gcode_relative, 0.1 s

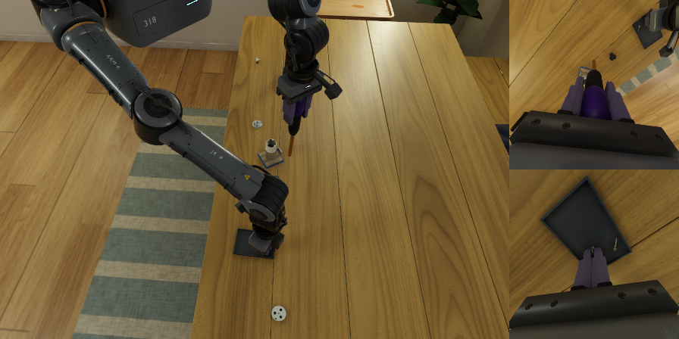R 613 -156 15, 0 0 -100, -24 97 0, 4. L 499 48 314, 0 0 -100, -17 -98 1, 34. Base. Camera 866 -431 918, -42 39 -81, 68 73 0

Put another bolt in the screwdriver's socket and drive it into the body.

T1 G91 G1 X0.2 Y-0.2 Z0.9
T2 G91 G1 X0.0 Y0.0 Z0.0 A0.0 B0.0 C0.0 S0.0
